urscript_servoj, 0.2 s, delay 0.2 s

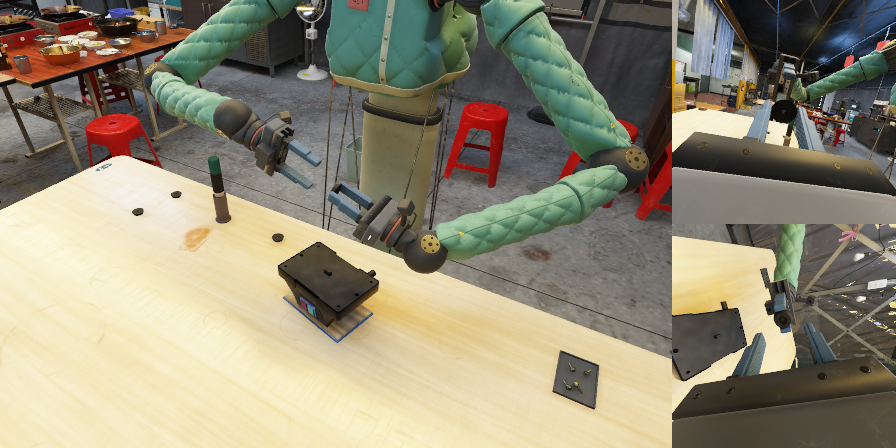R joints 47 38 -66 117 -88 35 -127, 619 100 335, 0 94 -34, 0 34 94, 54. L joints 20 53 -45 106 -10 56 -113, 619 172 307, 0 -94 34, -100 -1 0, 33. Torso joints 852. Camera 1282 542 797, -70 -40 -60, -50 86 2
servoj([0.8178, 0.6664, -1.1568, 2.0491, -1.5289, 0.6180, -2.2090]) # right
rq_move(130) # right
servoj([0.3435, 0.9214, -0.7786, 1.8552, -0.1706, 0.9839, -1.9805]) # left
rq_move(178) # left
set_torso([0.852])

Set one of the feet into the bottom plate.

servoj([0.8089, 0.6390, -1.1659, 2.0315, -1.5379, 0.5964, -2.2205]) # right
rq_move(147) # right
rq_move(193) # left
